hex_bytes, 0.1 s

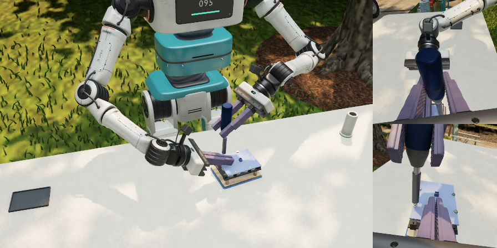R 135 767 830, 84 43 34, 38 -1 -93, 2. L 103 660 854, -74 52 -43, -50 -1 86, 33. Base. Camera 831, 0 60 80, 100 0 0

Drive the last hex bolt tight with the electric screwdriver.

800800800800800800F387CA801821800800800D2E800800800
